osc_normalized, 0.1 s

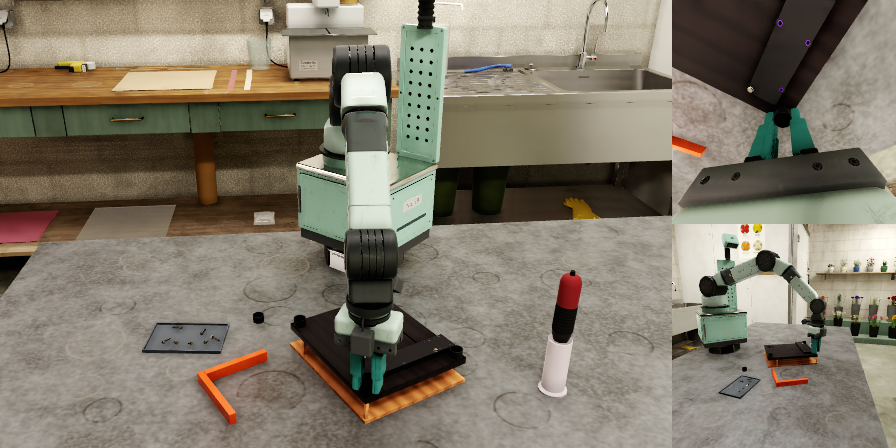R 462 354 74, -1 0 -100, -35 94 0, 21. Camera 1141 840 712, -71 -58 -40, -63 78 0

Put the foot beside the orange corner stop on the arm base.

[0.001, 0.003, -0.022, 0.000, 0.000, 0.000, 1.00]
